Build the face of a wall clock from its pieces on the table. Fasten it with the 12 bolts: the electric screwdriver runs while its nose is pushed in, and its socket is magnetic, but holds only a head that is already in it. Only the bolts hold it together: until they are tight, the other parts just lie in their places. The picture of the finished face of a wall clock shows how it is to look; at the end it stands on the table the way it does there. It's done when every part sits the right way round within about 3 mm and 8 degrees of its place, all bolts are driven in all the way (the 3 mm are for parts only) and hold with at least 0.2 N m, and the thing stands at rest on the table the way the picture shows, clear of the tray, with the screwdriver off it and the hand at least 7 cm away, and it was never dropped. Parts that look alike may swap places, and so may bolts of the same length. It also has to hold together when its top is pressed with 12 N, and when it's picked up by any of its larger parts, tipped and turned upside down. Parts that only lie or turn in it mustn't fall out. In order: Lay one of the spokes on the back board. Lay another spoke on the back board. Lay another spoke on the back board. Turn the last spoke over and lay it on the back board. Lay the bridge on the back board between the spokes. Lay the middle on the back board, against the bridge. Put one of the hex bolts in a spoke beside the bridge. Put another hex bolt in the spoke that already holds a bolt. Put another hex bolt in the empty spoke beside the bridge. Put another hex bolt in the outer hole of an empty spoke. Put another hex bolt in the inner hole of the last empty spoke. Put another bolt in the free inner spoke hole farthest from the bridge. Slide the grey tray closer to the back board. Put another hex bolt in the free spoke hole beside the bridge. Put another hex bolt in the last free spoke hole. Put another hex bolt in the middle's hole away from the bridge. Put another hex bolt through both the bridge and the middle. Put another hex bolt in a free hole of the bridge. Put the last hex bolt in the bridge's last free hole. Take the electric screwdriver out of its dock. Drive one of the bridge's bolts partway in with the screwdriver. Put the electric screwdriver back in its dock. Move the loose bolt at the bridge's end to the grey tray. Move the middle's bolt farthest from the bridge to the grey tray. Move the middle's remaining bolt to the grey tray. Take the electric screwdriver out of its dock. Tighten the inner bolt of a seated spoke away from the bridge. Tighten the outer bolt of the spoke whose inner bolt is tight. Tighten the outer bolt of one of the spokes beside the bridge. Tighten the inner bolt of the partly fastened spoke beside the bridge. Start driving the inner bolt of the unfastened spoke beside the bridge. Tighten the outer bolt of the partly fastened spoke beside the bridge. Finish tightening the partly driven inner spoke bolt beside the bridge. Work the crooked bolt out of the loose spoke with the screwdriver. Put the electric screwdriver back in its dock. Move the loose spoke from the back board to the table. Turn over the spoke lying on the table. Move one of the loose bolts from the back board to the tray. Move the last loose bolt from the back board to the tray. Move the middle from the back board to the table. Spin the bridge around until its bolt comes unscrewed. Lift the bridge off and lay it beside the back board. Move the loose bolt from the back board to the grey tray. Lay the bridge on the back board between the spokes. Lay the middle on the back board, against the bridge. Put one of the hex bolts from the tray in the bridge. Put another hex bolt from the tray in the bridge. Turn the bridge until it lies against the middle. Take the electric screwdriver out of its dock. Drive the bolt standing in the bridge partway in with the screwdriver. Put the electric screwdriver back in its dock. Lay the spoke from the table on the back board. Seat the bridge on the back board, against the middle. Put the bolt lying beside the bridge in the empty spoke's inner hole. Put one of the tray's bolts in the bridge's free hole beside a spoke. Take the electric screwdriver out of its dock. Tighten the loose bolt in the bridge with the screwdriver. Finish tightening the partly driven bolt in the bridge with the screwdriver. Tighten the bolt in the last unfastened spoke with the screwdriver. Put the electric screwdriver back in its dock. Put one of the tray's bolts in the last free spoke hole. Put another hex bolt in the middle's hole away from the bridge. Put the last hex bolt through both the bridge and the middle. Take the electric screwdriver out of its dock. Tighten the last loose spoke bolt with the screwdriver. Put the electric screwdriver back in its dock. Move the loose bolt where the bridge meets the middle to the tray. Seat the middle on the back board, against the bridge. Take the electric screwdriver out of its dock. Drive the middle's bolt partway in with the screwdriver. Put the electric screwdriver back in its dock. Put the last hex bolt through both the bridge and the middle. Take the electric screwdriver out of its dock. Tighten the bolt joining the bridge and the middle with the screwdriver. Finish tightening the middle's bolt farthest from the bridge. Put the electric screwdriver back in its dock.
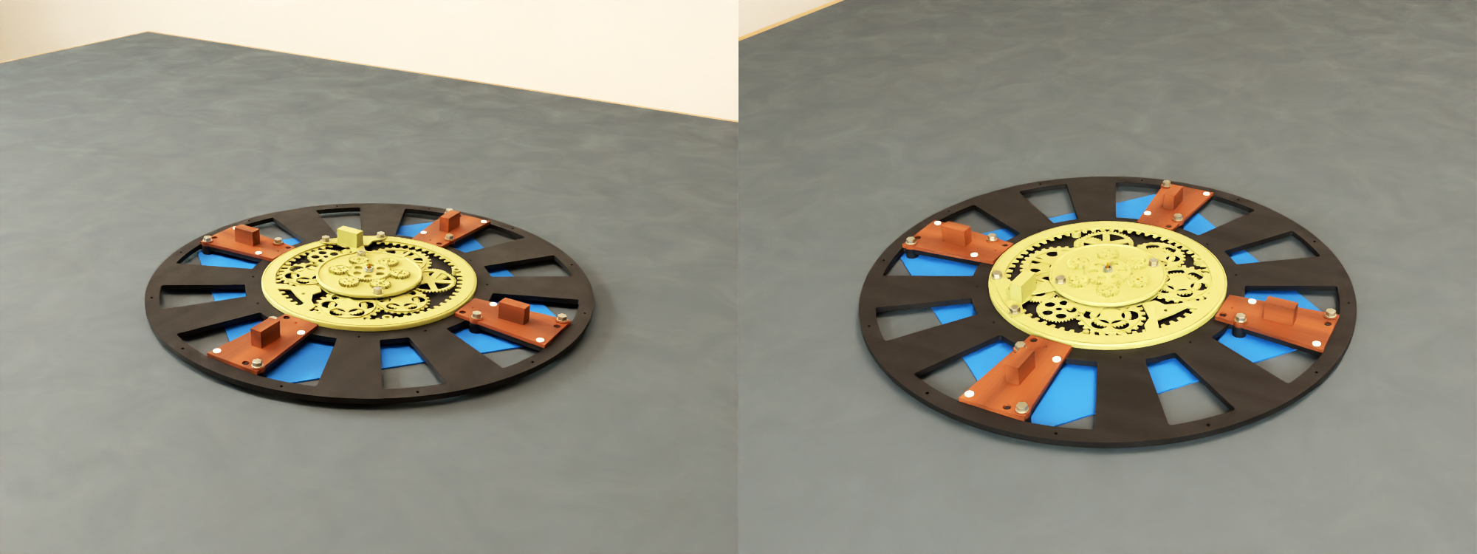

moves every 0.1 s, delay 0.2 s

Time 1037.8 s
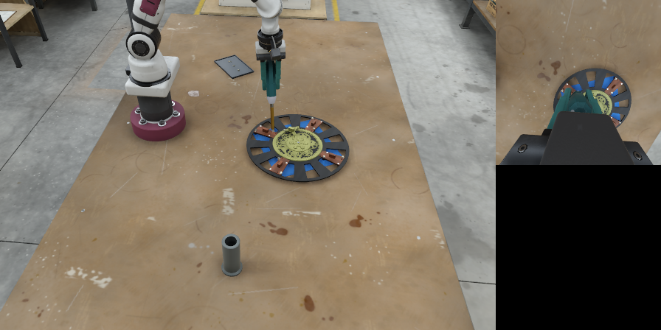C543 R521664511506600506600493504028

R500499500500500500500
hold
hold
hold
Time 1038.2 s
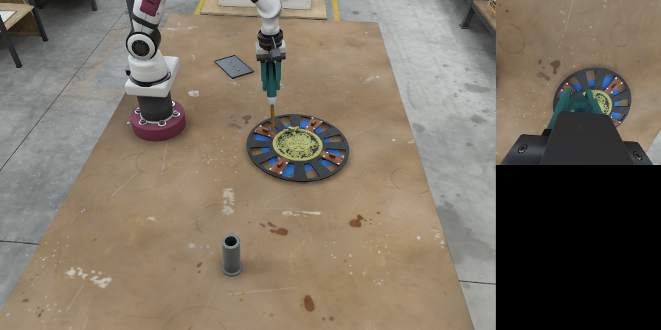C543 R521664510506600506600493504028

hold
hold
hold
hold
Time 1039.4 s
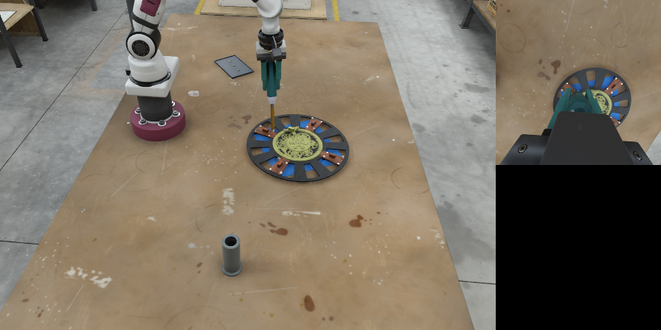C543 R521664510506600506600494505028

R502498491508500502500
R501499490508500502500
R501499490509500502500
R501499490509500502500
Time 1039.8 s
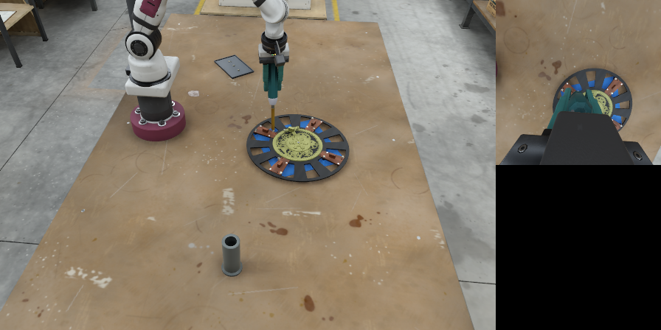C543 R522662507503599517600496505028

R501499490508500502500
R501500490508500502500
R502501490508500502500
R501501493505500501500
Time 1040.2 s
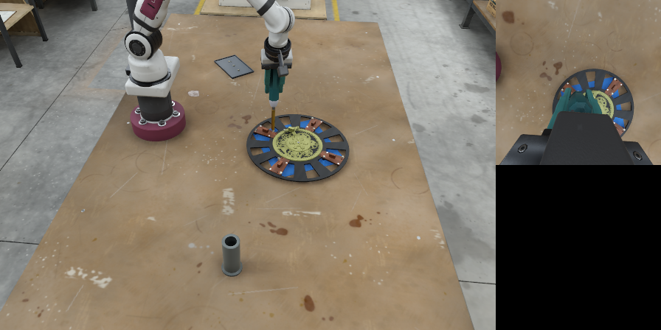C543 R522661503500596528600498505028

hold
R500503500
R500504500
R500504500
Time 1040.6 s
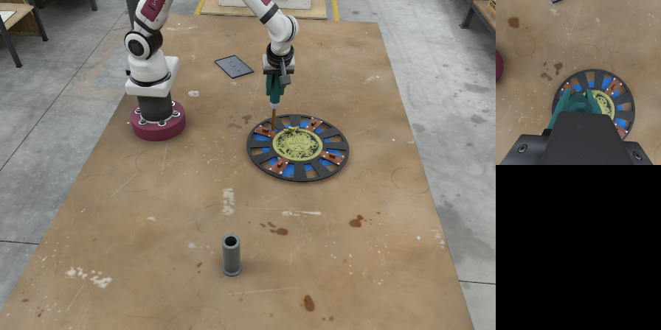C543 R523661500499593537600499505028

R499505501
hold
hold
hold
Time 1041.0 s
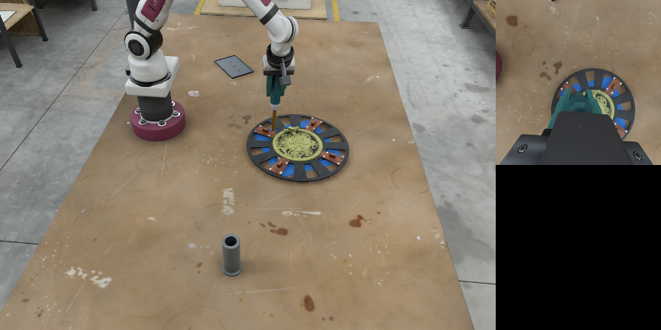C543 R523662500500593536600499505028

R500503500
hold
R500503500
hold
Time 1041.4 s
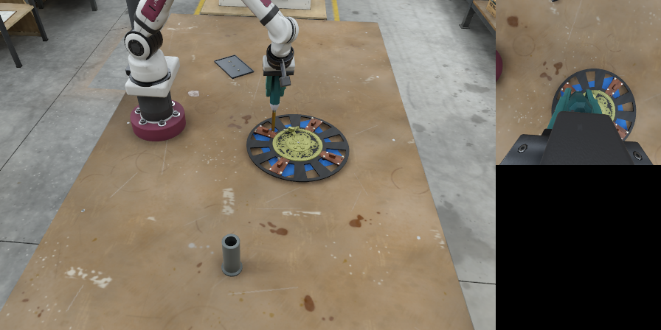C543 R523662500499593537600499505028

hold
R499503501
hold
R500503500
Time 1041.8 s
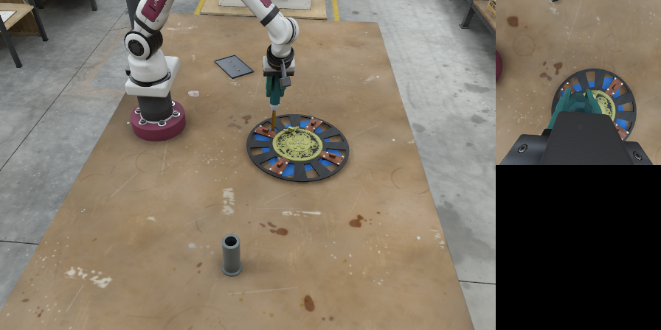C543 R523662500499593537600500505028

R500503500
hold
hold
hold
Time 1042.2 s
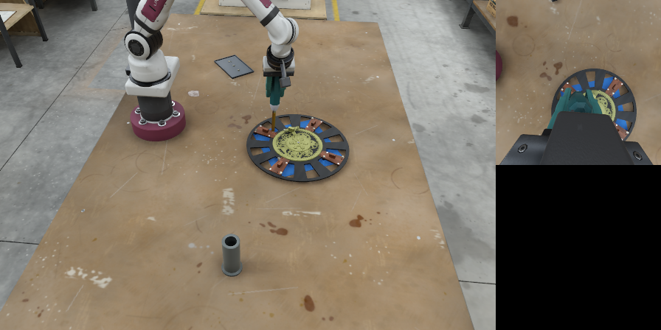C543 R523663500499593537600500505028

hold
hold
hold
R500501500
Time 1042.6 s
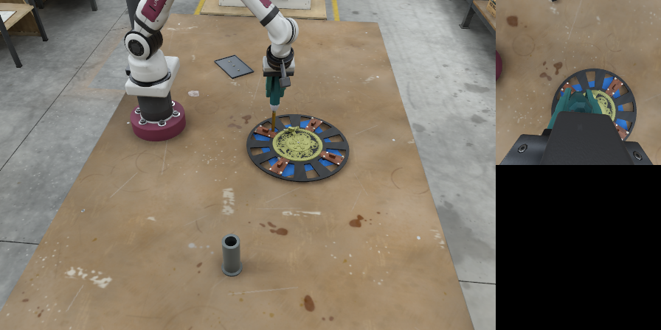C543 R523663500499593537600499505028

R500499500
R500499500
R499499500
hold
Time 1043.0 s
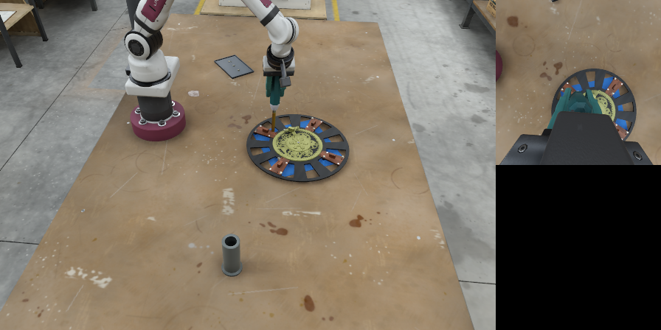C543 R523662500499593537600500505028

R500499500
hold
hold
hold
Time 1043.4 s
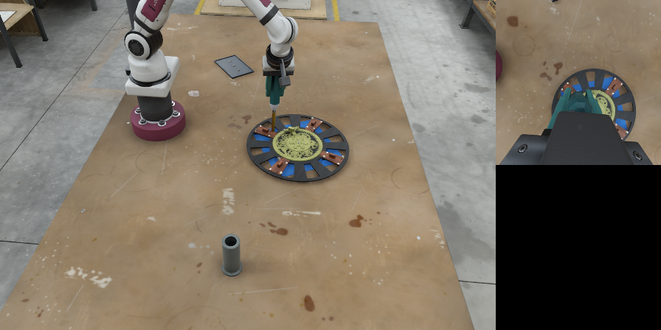C543 R523662500499593537600499505028

hold
hold
hold
hold
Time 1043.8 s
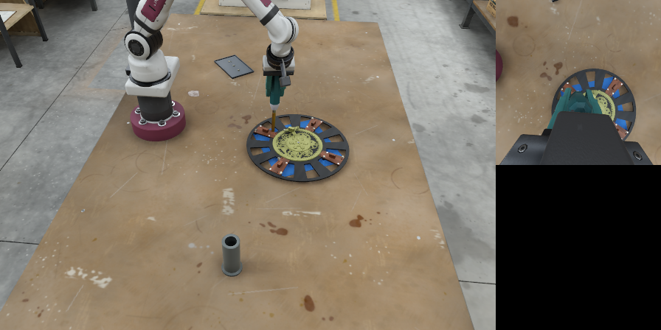C543 R523662500499593537600499505028

hold
hold
hold
hold
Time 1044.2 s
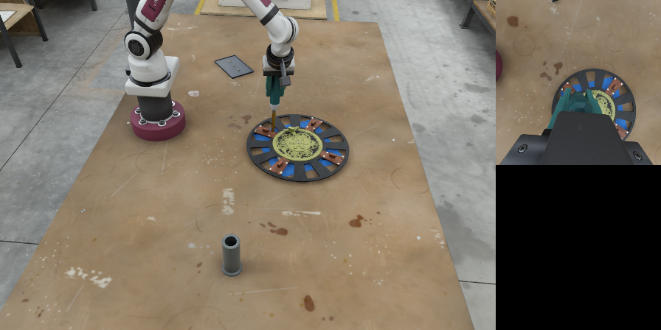C543 R523662500499593537600499505028

hold
hold
R501500503498500502500
R504503507494500504500
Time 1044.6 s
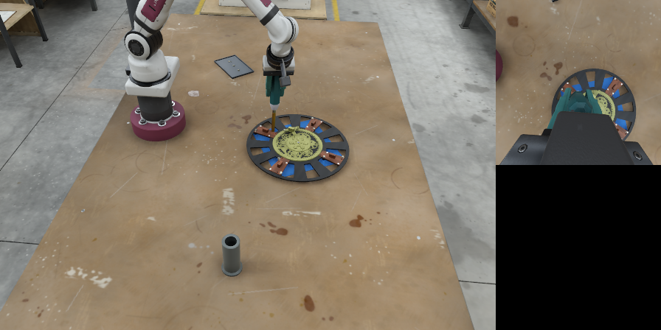C543 R523662500499593537600499505028

R508504512490500508500
R510505514488500510500
R511507516486500511500
R511508516485501511500
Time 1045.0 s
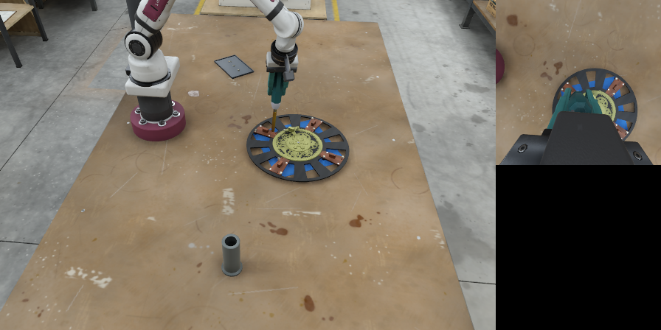C543 R525663503493596529600506505028

R511509514487501510500
R509508512489501508500
R506505509493500505500
R503502506496500502500
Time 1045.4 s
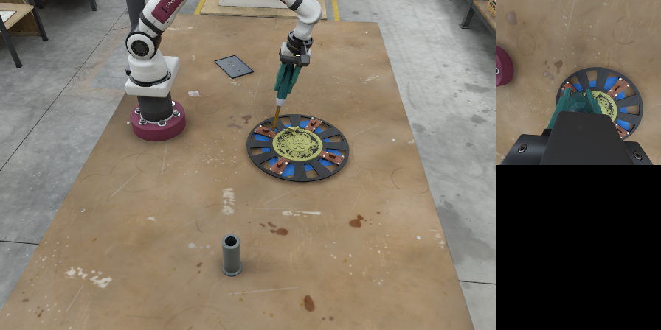C543 R530665509478597507597522502028

R501496502501500499500
R498489498505500496500
R494486495508500495500
R490488495507501496500
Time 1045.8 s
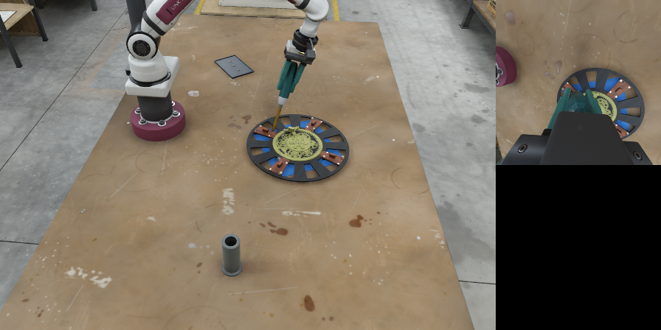C543 R532666512474597501597526500028

R483489494507501495500
R474488491510501492500
R467488488514500490500
R463491487515500490500
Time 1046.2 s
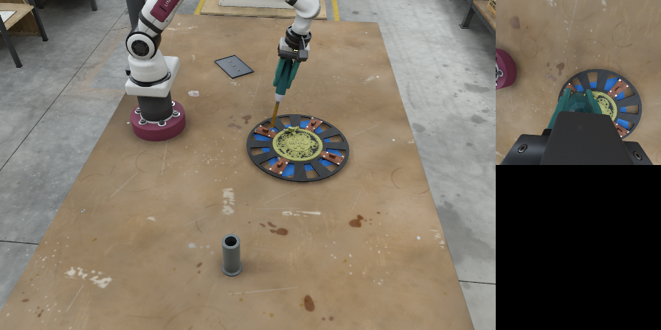C543 R528662510480597510598520501028

R467495489513500491500
R476499492509500494500
R486500495505500497500
R494500498
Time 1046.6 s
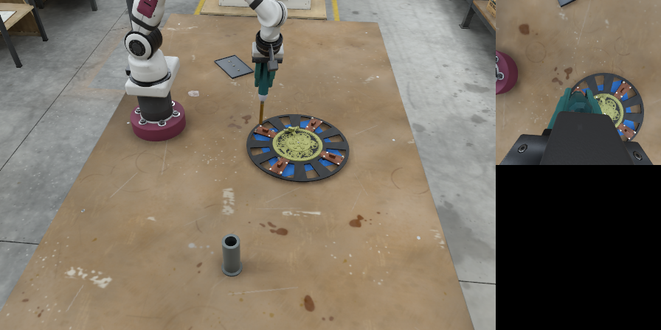C543 R513657505497595532600502503028

hold
hold
hold
hold
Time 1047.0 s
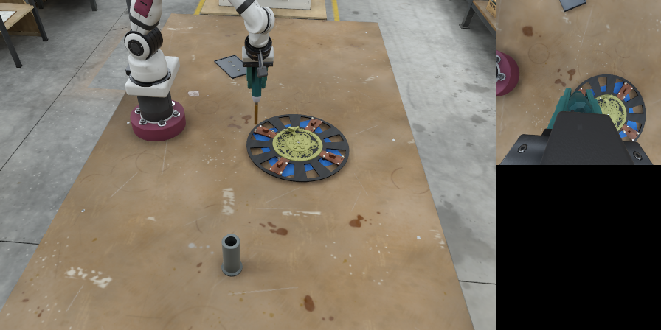C543 R510658504500593536600499503028

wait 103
R501499503497500501500
R503499508494500503500
R506500514489500505500
R507503517486500507500
R508506518485500507500
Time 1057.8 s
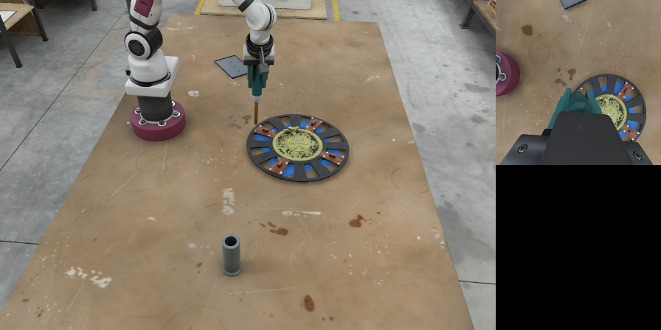C543 R510658505498595532600501503028

R508507517486500506500
R507507513490500504500
R504505508494500502500
R502502503497500500500
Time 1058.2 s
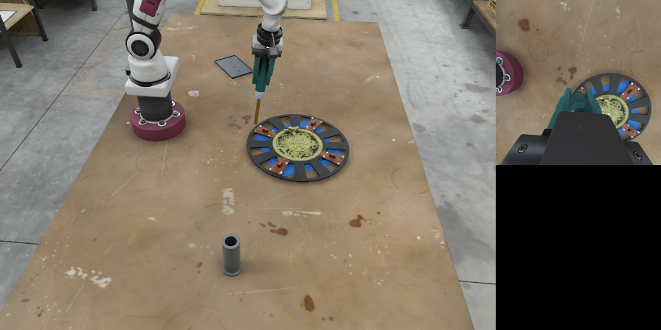C543 R513660512488599510599512501028

hold
hold
hold
hold
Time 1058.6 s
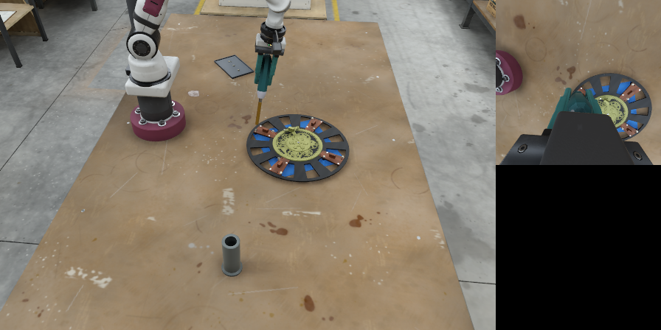C543 R515662515487599504599513501028

R500499500
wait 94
R499500498500500501500
R499500496
R499501495
R499501495
R500502496
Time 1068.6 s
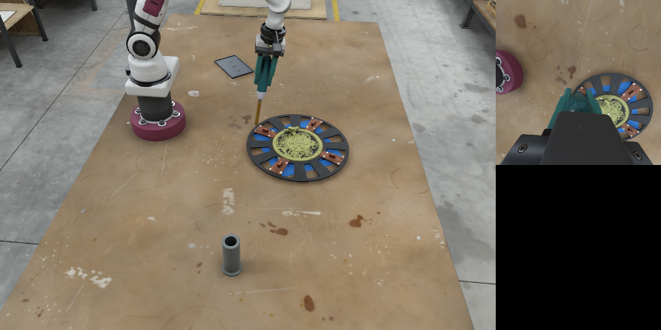C543 R514662514486599505599514501028

R500502497
hold
hold
hold
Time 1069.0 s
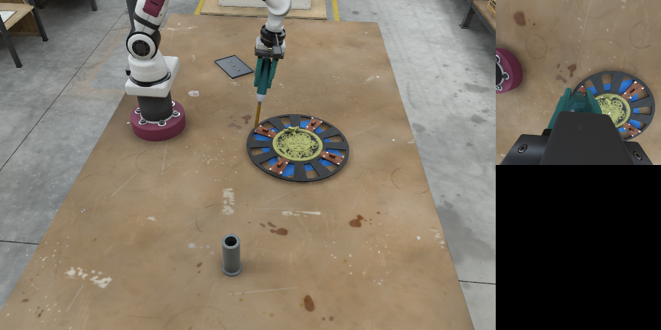C543 R514663512486599505599514501028

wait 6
R500499500500500499500
R500499500500499499500
hold
hold
hold
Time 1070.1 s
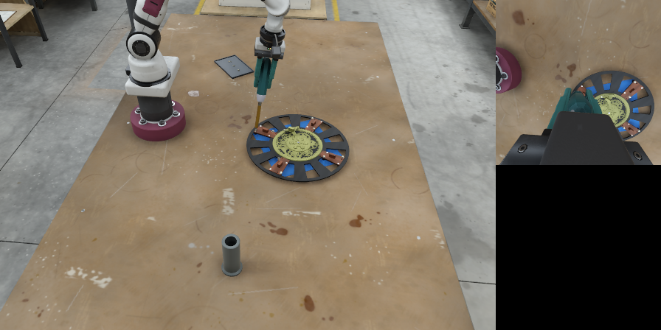C543 R514663512487599505599513501028

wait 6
R500501499
R500502499
R499502499
R499502499
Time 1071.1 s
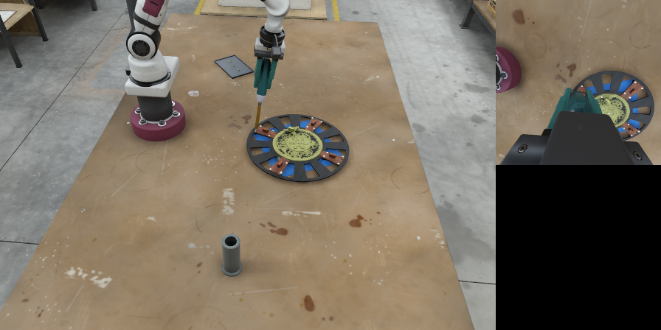C543 R514664512487599505599513502028

R500502499
R500502499
R500502499
hold
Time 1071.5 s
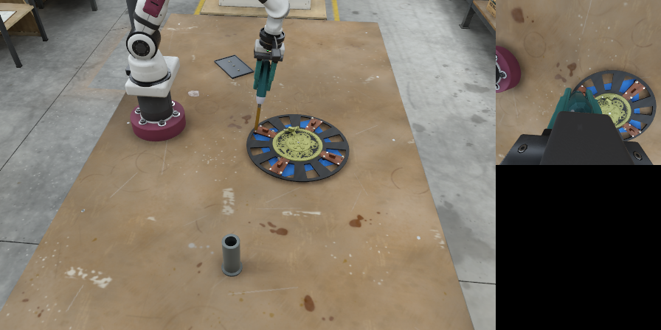C543 R514665511487599504599513502028

R500503499
R499504499
R500499500500500500500
hold
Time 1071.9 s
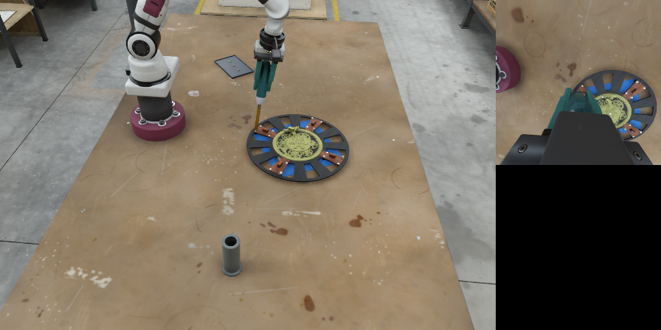C543 R514665511487599504599513501028

hold
hold
hold
hold
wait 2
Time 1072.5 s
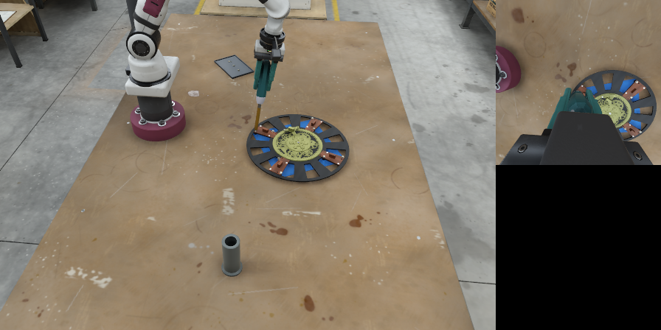C543 R514665511487599504599513501028

hold
hold
hold
R500501500
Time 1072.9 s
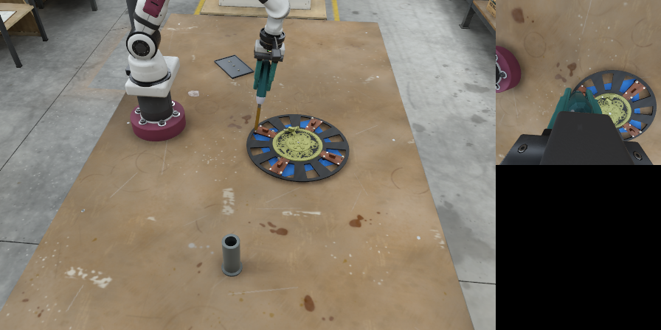C543 R514665511487599504599513501028

R499500498501501499500
R498499495504501498500
R497498492507500497500
R497497492507500497500
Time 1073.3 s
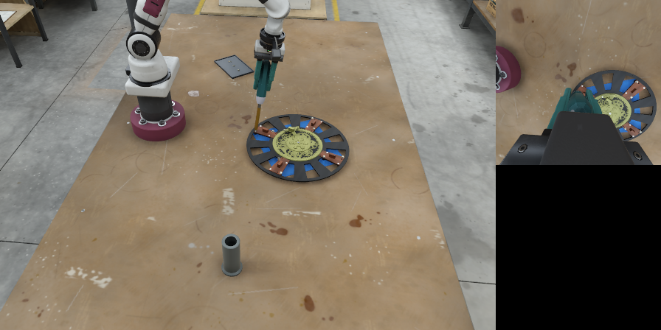C543 R514664511487599505599513501028

R497497492507500497500
R497498492507500497500
R497498492507500497500
R496498492507500497500
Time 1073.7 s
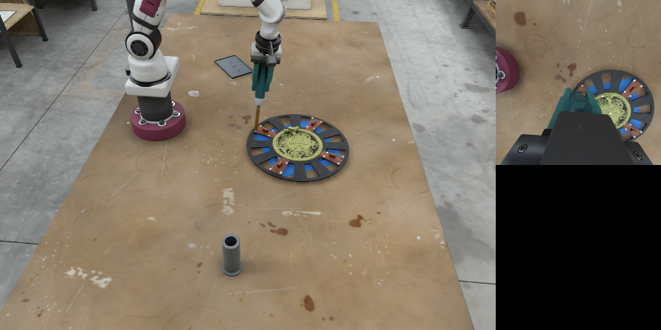C543 R512663508491598516600508502028

R496499491507500497500
R496499492507500497500
R496499492507500497500
R497499492507500497500
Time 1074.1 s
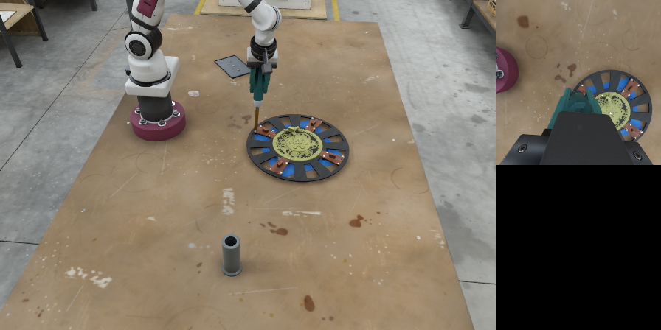C543 R511662504495597525600504502028

R497500493506500498500
hold
R500501499
R500502500
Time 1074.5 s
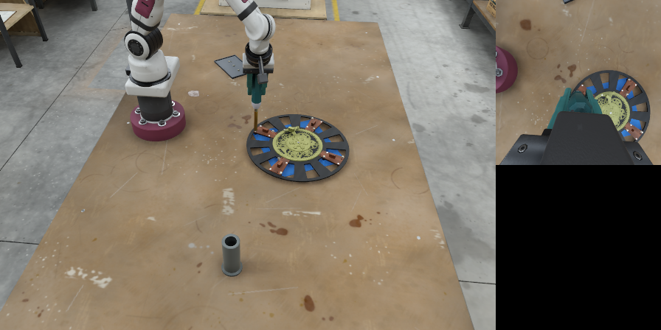C543 R510661500499593536600500503028

R500503500
R500504500
hold
R500503500
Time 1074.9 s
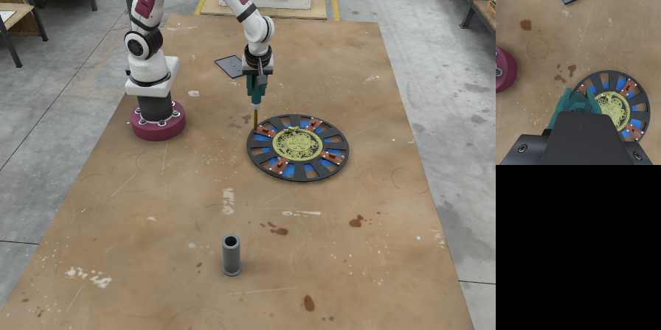C543 R509662500500593536600499502028

hold
hold
R500503500
hold
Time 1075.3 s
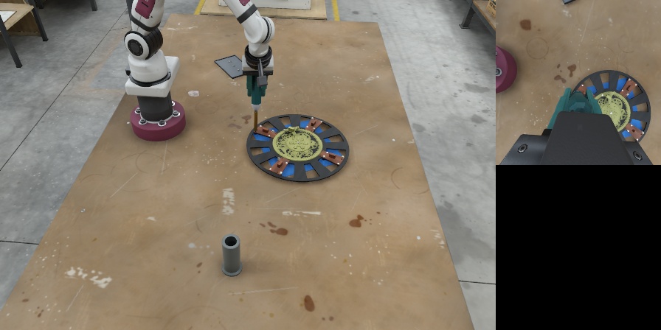C543 R509662500500593536600499502028

hold
R500503500
hold
hold
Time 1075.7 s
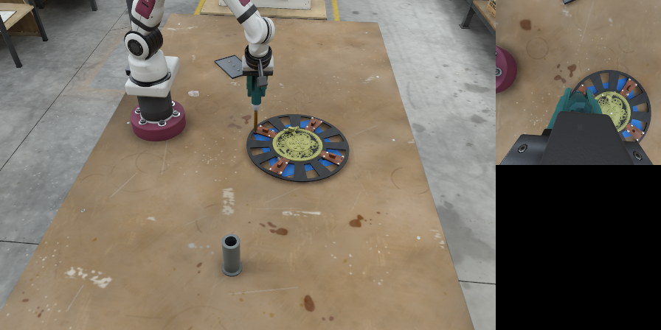C543 R509662500500593537600500502028

R500503501
hold
hold
hold
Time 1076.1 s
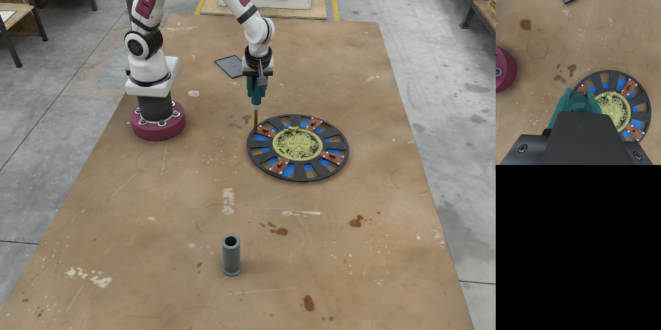C543 R510663500500593536600500502028

hold
hold
hold
R500503500
